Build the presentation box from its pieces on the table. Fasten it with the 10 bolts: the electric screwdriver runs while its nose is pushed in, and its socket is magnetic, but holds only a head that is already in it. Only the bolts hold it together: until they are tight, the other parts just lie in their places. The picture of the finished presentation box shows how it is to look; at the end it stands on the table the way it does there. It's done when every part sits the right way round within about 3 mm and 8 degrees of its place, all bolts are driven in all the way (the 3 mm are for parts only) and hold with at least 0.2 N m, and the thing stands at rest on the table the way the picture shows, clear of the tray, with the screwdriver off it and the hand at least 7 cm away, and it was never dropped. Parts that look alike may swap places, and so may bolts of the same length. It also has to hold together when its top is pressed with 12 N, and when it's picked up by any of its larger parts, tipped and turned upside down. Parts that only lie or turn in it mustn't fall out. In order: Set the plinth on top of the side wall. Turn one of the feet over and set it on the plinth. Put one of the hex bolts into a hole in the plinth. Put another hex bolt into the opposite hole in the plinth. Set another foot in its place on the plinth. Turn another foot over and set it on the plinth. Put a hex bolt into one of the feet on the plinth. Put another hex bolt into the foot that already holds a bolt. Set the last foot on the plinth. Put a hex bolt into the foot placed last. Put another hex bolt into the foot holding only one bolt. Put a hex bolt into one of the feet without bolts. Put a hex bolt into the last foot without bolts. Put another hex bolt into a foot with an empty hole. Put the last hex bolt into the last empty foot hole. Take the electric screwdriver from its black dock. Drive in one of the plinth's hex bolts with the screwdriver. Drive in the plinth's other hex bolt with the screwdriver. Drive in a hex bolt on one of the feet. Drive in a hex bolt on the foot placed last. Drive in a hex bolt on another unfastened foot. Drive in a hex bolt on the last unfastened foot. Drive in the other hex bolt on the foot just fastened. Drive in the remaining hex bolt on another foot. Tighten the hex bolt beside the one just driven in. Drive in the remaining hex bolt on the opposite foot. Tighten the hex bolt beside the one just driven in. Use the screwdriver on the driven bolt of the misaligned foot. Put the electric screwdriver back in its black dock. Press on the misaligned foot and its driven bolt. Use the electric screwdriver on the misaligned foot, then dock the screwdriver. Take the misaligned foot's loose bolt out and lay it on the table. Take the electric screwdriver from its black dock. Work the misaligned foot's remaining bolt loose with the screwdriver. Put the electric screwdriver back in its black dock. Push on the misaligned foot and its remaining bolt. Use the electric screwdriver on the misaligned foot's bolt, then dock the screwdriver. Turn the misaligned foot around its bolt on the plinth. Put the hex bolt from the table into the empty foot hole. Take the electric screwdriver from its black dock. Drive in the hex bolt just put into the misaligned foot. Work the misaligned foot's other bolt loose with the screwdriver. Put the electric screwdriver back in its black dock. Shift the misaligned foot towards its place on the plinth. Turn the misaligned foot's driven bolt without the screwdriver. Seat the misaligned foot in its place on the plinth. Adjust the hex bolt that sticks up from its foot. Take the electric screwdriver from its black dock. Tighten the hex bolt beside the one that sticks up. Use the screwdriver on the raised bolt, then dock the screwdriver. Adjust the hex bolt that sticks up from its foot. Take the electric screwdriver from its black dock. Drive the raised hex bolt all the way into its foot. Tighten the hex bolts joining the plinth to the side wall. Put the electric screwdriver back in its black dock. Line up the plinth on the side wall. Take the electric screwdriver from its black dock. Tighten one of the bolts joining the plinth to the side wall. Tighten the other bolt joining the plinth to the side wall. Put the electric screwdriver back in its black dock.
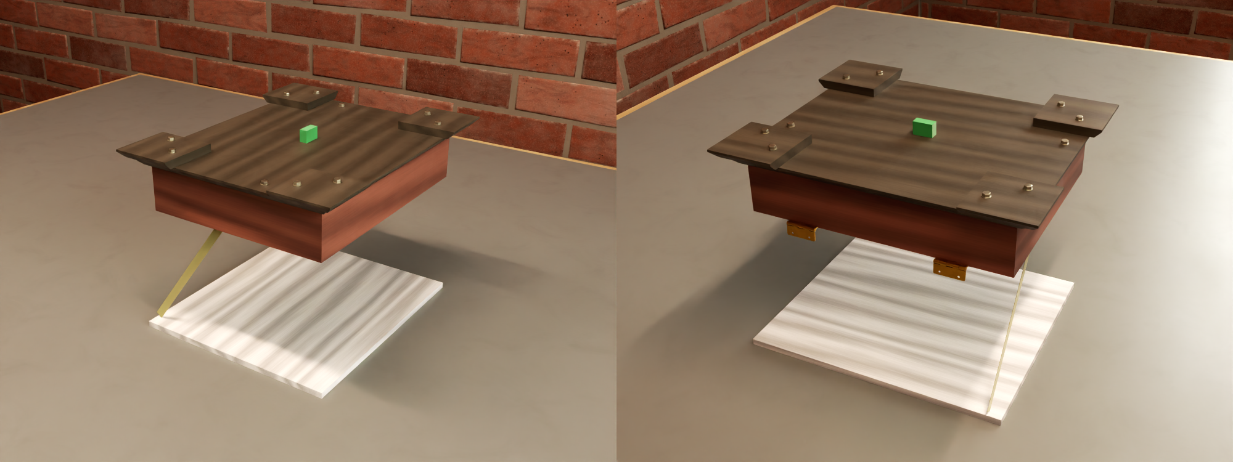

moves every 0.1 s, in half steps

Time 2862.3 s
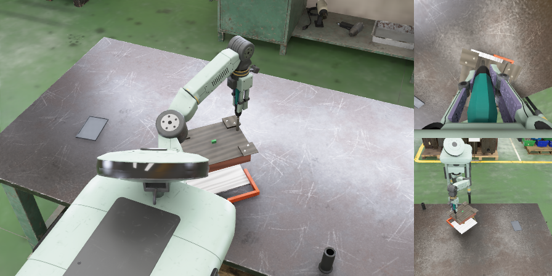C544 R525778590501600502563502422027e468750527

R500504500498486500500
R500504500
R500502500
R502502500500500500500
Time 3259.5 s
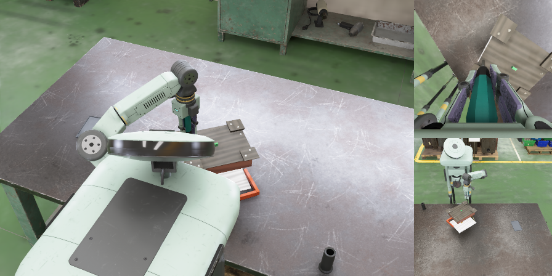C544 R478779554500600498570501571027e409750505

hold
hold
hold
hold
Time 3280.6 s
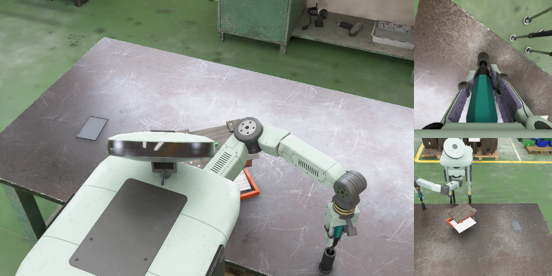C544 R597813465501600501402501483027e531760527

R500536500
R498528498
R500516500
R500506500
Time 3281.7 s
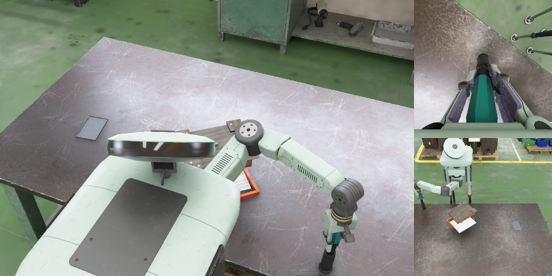C544 R597820465501600501402501483027e531763528

R500508500
R500508500
R500508500
R500508500
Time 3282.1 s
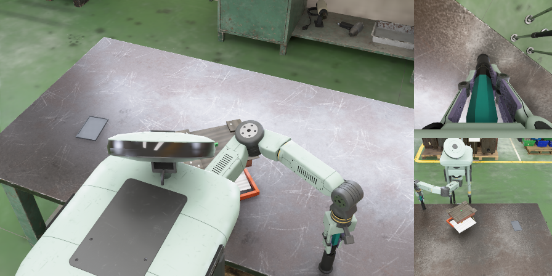C544 R597822465501600501402501483027e532764528

R500508500
R500508498
hold
R500500500
R500498500
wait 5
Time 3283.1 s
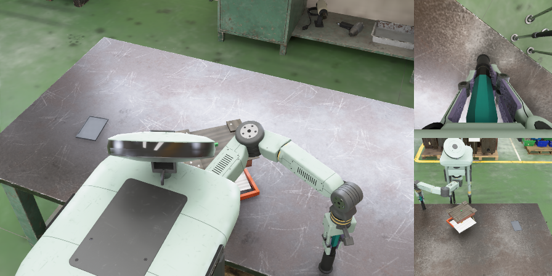C544 R596823465501600501402501483027e532764528

R500500500500500500517
hold
hold
hold
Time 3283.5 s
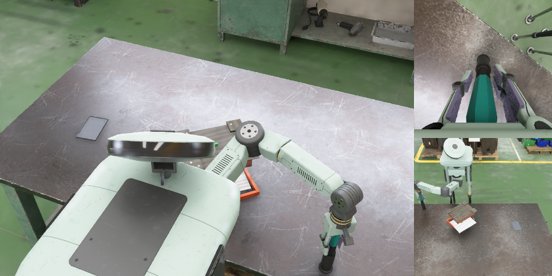C544 R597823465501600501402501483044e532764528

hold
hold
hold
R500492500
R500482500
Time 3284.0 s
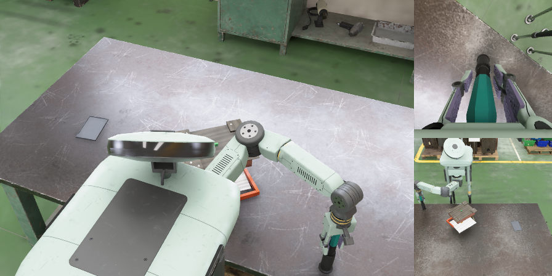C544 R596822465501600501402501483044e532764528

R500466500
R502454500
R502440500
R500432500
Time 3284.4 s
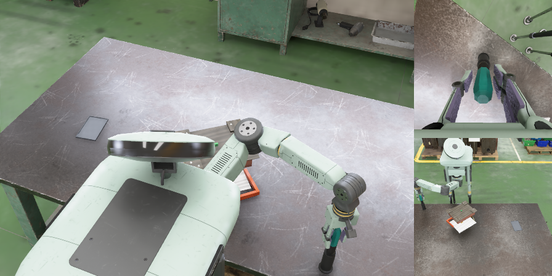C544 R597814465501600500402501483044e531760527

R498428498
R500426500
R500436500
R500446500
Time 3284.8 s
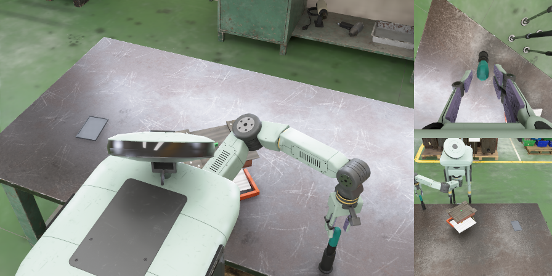C544 R597799465501600500402501483044e530754525

R500464502
R500474500
R500488500
hold
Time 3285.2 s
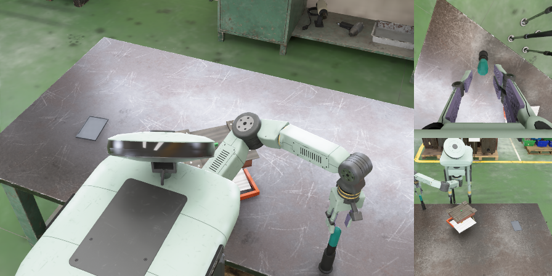C544 R597793465501600500402501483044e530751523

hold
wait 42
R497498505500496500500
R490496510500490500460
R479494520500478500460
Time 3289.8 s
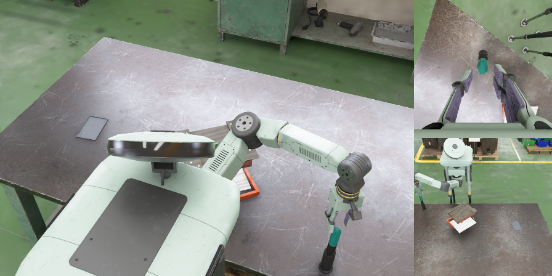C544 R596793466501600501402501480042e529751524

R467494530500466500460
R454498540500452500467
R444500550500440500500e440508543
R438502555500434500500e435516546
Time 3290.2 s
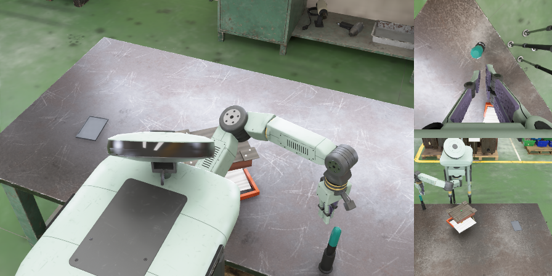C544 R587793474501600501414501450006e518749530

R436502556498434500500
R436502556498434500500
R435502556498432500500
R436502556500432502500e424510527
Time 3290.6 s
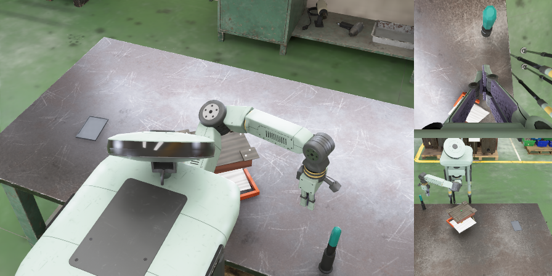C544 R574793486501600500447501415000e501749538

R438504555500434502500e427520527
R439504557500434502500
R437504558500432500500
R436504556500432500500
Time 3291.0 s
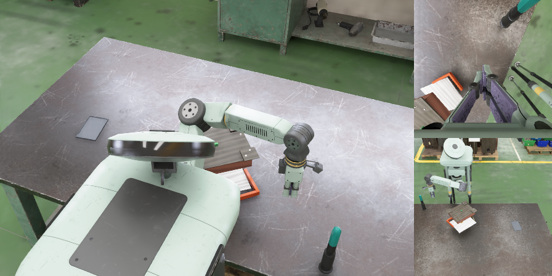C544 R561794498501600501492501400000e484750542

R435506558498432500500
R437504558498434502500
R437502558500434502500
R435502558500432502500e411498481
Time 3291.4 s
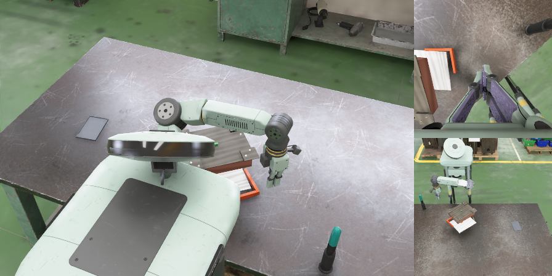C544 R548795510500600500539500408000e464748540

R435502558500432500500e422524493
R437504558500432500500e428530492
R437504558500432500500
R437504558500432502500
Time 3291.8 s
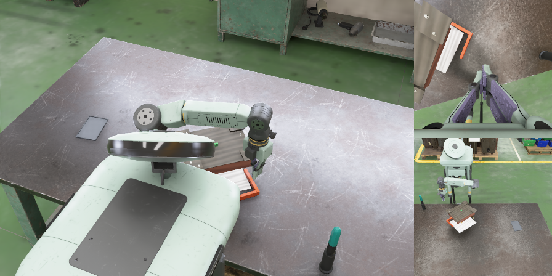C544 R535795522501600500577499437000e448752537

R437502558500432502500
R438504555500434502500
R436504556500434500500
R438504555500434500500e445496461
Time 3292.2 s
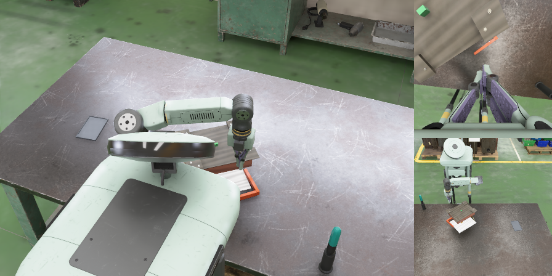C544 R523796533500600500598499480000e433751529

R437504558500432500500
R437504558500432502500
R435502558500434502500e459516477
R436502556500434500500e465526484
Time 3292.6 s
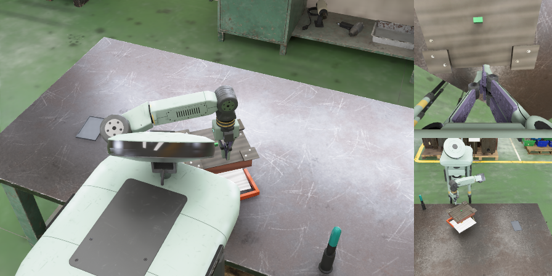C544 R509797545500600500596500528000e423751522

R437504558500432500500
R436504556500432502500
R438504553500436502500
R446508550500442500500
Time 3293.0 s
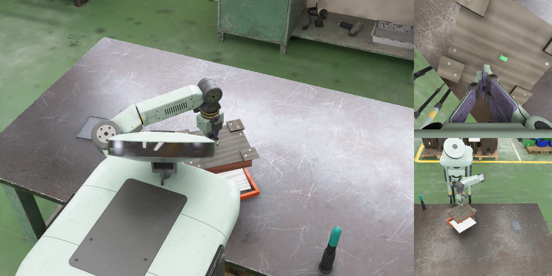C544 R497798557500600499572501569000e417751516

R453514543502450500500
R467516530502464502500
R477518520500476502500
R490516510500488500500
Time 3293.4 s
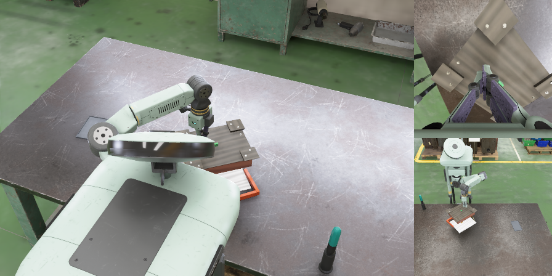C544 R489801564500600499550501587000e415751513

R497512505e496510503
R500506500
hold
hold
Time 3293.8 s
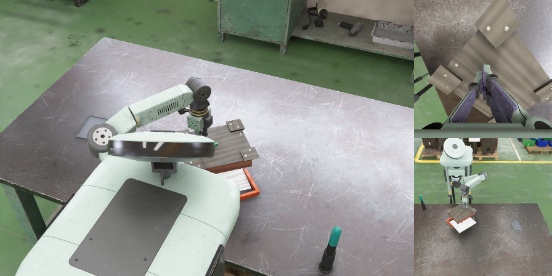C544 R488802565501600499548500588000e415752513

hold
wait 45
R500500500500500500530
R500494500
R500488500
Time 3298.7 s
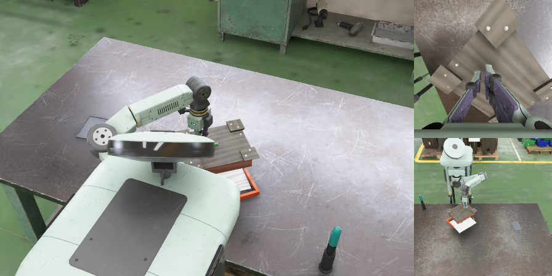C544 R488802565501600499548500587011e415752513

R502476500
R502464498
R507452493e510484498
R511448484500500502540e508502509
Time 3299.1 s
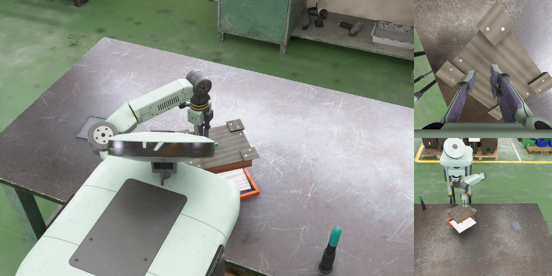C544 R489795564501600499548500588030e416749512

R521450470e508504513
R527454459
R534454448e512478498
R539456443e512494510
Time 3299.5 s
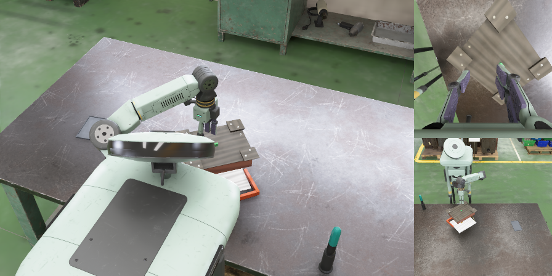C544 R494785556500600500548500588054e418747514

R540458440e515498516
R540460438
R540460438
R540458438e523476504
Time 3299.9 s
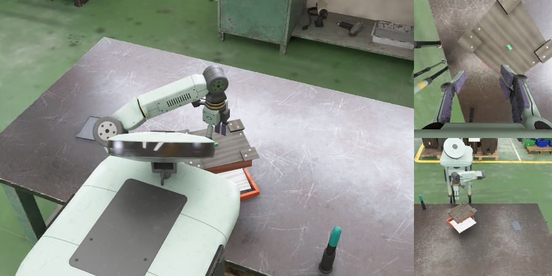C544 R503775542500600500548500587070e422744515

R537462443e524494520
R532468450
R524476463e518490509
R516482475
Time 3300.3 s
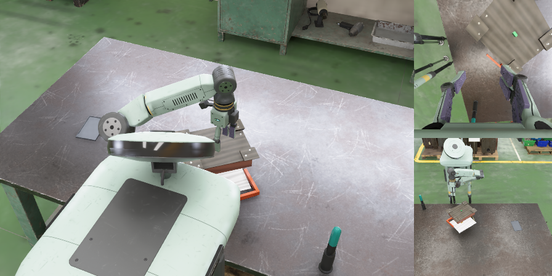C544 R509769532500600500548500587070e426741517

R508490488
hold
R502500500
hold
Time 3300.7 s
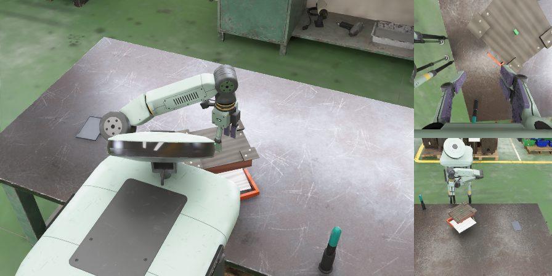C544 R510768531500600499549501587070e427740517

hold
hold
hold
hold
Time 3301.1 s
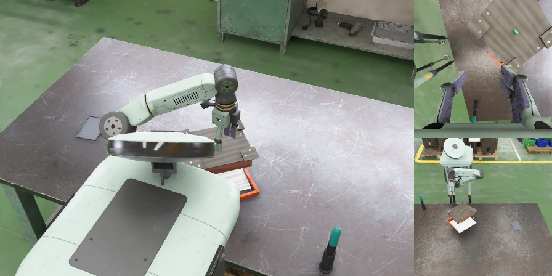C544 R510768531500600499549501587070e427740517

hold
hold
hold
hold
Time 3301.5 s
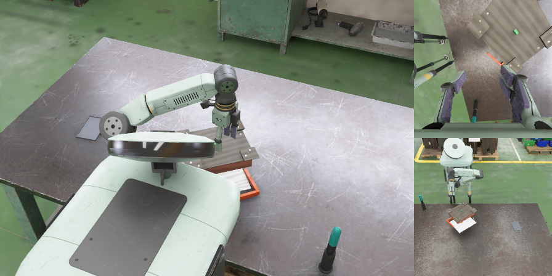C544 R510768531500600499549501587070e427740517

done
